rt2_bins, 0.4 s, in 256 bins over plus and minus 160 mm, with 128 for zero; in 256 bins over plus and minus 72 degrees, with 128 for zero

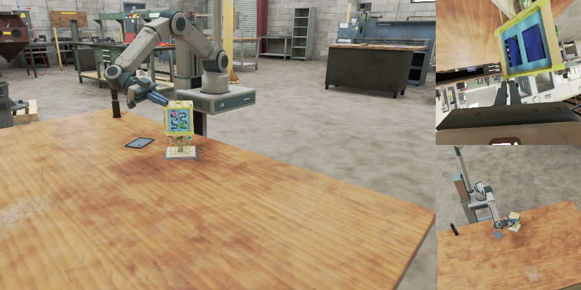R 355 -548 976, 88 32 -34, -30 95 11, 6. Base. Camera 1284 -1206 1231, -66 66 -35, 71 71 0

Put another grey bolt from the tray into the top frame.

0 125 127 128 133 115 128 242 128 128 128
